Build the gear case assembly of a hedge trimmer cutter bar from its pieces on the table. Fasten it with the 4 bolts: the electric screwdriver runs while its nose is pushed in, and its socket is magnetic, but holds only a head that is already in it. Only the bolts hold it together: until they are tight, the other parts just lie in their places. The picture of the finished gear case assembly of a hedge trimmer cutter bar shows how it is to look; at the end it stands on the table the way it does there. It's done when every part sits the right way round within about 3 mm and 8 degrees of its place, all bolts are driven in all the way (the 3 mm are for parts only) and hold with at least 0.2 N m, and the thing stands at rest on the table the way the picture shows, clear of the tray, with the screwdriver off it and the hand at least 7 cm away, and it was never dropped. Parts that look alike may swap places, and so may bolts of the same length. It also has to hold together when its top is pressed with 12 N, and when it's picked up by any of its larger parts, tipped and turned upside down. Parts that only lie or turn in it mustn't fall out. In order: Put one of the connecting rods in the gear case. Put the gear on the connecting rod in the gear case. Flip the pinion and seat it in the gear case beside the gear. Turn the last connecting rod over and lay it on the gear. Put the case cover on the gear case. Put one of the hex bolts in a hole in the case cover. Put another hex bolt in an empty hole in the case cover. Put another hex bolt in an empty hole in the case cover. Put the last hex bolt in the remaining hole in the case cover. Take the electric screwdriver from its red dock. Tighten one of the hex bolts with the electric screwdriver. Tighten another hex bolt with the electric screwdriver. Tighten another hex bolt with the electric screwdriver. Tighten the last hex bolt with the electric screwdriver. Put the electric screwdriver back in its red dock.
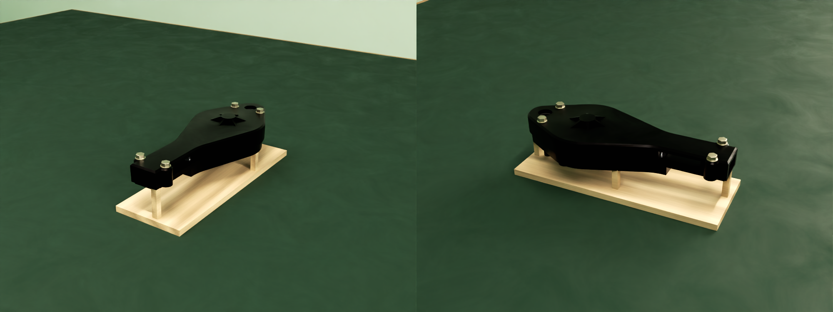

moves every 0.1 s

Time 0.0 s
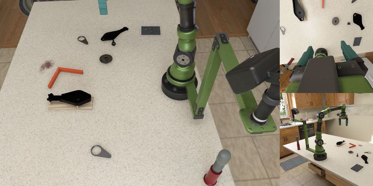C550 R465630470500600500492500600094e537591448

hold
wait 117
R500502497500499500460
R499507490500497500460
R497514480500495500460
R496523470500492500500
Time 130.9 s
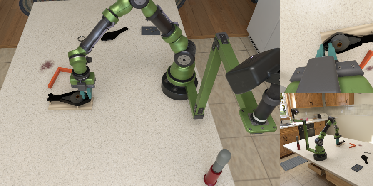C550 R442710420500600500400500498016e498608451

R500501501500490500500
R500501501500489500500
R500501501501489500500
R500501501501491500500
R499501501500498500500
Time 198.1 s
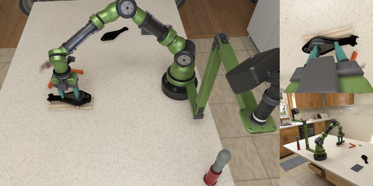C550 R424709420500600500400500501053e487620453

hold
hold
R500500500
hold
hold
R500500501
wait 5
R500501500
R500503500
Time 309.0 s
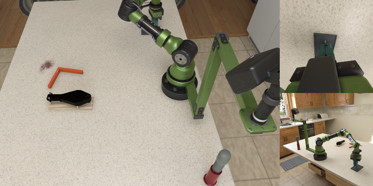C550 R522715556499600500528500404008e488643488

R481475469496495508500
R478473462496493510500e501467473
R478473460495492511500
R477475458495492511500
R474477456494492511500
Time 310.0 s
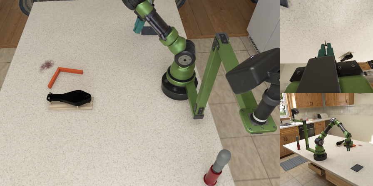C550 R494692513463590476553500415008e496612457

R462495457492492511500e506491480
R463496457491492511500
R465496456491492511500
R470496455492492510500
R474496453492492509500
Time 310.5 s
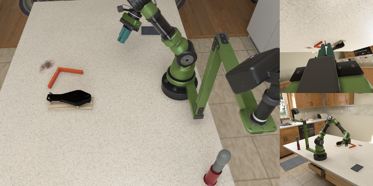C550 R475690489451576457566500425008e500607447

R476498452491493509500e505496484
R477499451491493509500
R479501451491492508500
R482501452491492508500
R486502450490493508500
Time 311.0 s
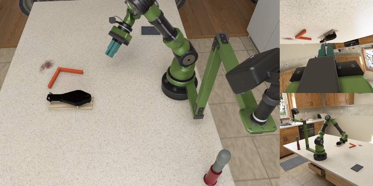C550 R463690462448559439576499435008e502606439

R489504447490493508500e498503490
R492505447490492508500
R492506448489492508500
R491509449488492508500
R491512450488492507500e480518492
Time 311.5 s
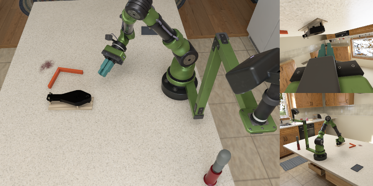C550 R458693436450540423584500445008e499609435

R491511455489493506500
R491508461491493506500
R492506472493495505500
R494505482495497503500
R497503491
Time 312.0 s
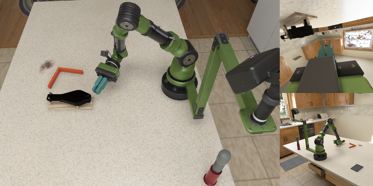C550 R453697415457520412590500456008e491617432

hold
hold
hold
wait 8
R493500500
R485500500500499500500
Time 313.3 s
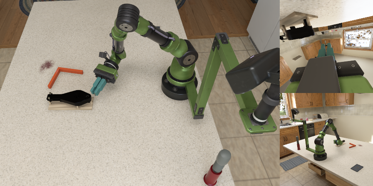C550 R451698414458520412590500457008e490618431

R479501500
R476503500
R479505500e492512493
R485507501
R492507501
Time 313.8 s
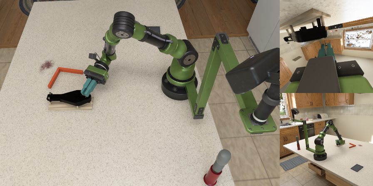C550 R441700414458520411591500458008e486623429

R498506501
R500506501
R500505501
hold
R500501500
hold
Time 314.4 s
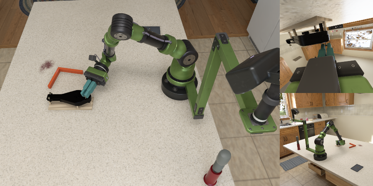C550 R441703415458520411590500457008e485625430

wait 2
R499500500
R499499500
R499499499
hold
R500500500
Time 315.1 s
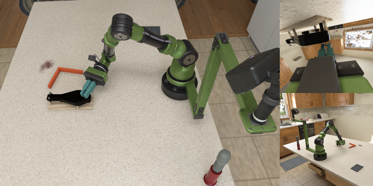C550 R440702415458520411590500457008e485625429

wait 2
R500501500
R500502500
R500503500
R500504500
R500505500
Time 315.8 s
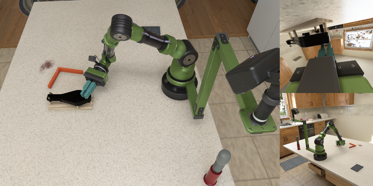C550 R440703415458519411590500457008e484626430

R499504500
R499504500
R500504500
R500504500
R500500500
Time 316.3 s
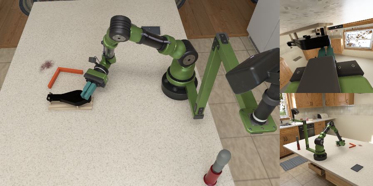C550 R440705415458519411590500457008e483628430

R500499500
hold
hold
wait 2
R500499500500500500515
R500499500500500500506
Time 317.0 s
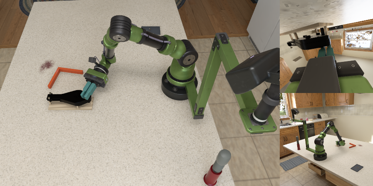C550 R440705415458520411590500457008e483627430

hold
hold
hold
hold
hold
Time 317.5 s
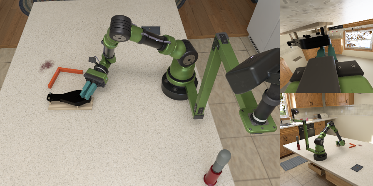C550 R440705415458520411590500457014e484627430

hold
hold
hold
hold
hold
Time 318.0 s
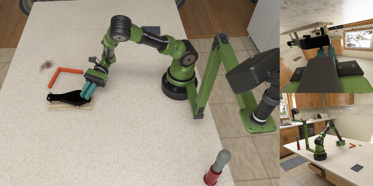C550 R440705415458520411590500457014e484627430

hold
hold
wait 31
R500496500
R501491501
R502484502
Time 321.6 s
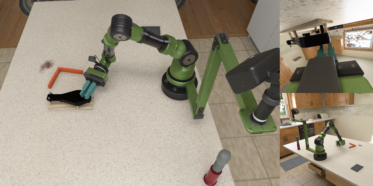C550 R440704415458520411590500457014e485626430

R503479505501499499500
R510481518505497498500
R518486533509495497500
R523489542511494496500
R526491544512492495526
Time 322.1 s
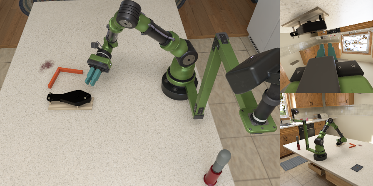C550 R447694427465532412593501463014e492615436

R525492546512492495500e511487518
R524494547513492496500
R524495548513492496500
R523496548513492496500
R523497549513492497500
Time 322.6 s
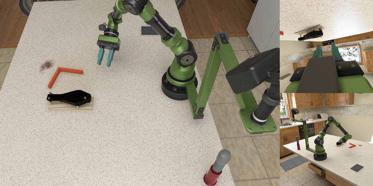C550 R461691453480554418597500477040e497609446

R523497549513492497500
R522498549513493498500e503499516
R522499550513493498500
R523500549513493498500
R525501548513492499500
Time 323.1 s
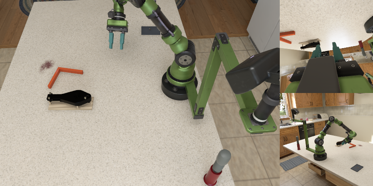C550 R473690480493573432600500490040e500608455

R528501547513492499500
R531502547514493499500e502501511
R531504545514493500500
R530506543513492501500
R529509544513492501500
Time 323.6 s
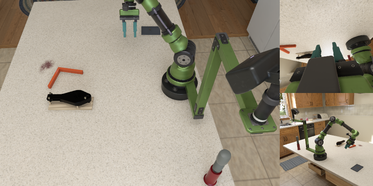C550 R490691504502588452600501505040e501608463

R527512545514493501500
R525515546514493501500
R524518547513493501500e494512519
R523520547513493502500
R522522546513493503500
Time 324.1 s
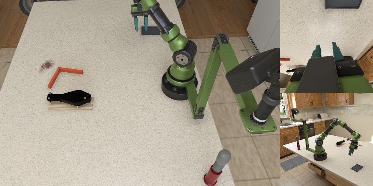C550 R504700529504597475598500518040e500613473

R520524546512493503500
R518526545512494503500
R517524541511494503500
R516521535510495503500
R513515526508496502500e502510514
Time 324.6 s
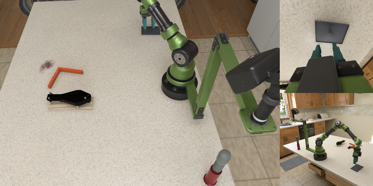C550 R515712552501600495595500530040e502621486

R508510517506497501500
R503505509
R500502503501500501500
hold
hold
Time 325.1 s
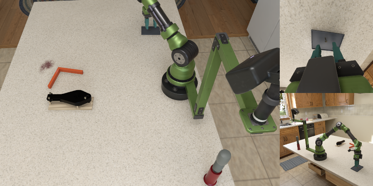C550 R517715557500600500595500532040e503623489

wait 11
R500500500500500500475
R500502500
R500504500500499500500
R500505500
R500505500
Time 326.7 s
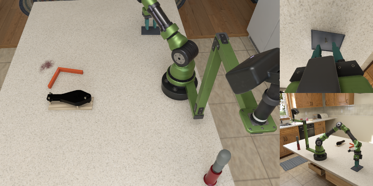C550 R517716557500600500594500533031e502623489

R500506500500499500500
R500506500
R500505500
R501505501
R501504501
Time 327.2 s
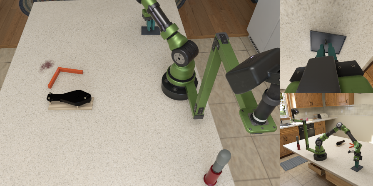C550 R517719557500600500594500534015e502624490

R500504500
R500504500
R500504500
R500504501
hold
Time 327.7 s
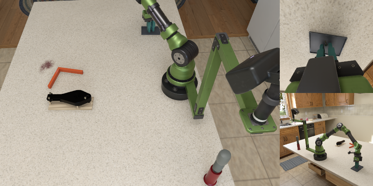C550 R517721557500600500594500534015e502626491

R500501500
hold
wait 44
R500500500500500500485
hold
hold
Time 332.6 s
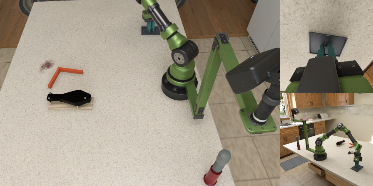C550 R517721557500600500594500534014e502626491

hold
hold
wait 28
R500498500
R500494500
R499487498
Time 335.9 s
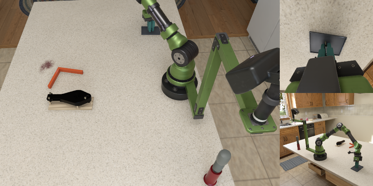C550 R517720557500600500594500534008e502625491

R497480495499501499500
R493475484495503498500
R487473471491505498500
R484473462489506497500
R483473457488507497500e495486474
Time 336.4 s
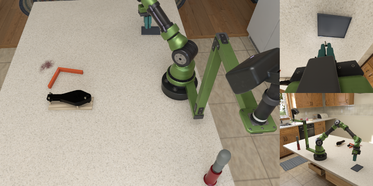C550 R511706544503599488596500527009e501618482

R481474454487507497500
R480477453486507497500
R479479452486508497500
R479481451485508497500
R476484451485508498500
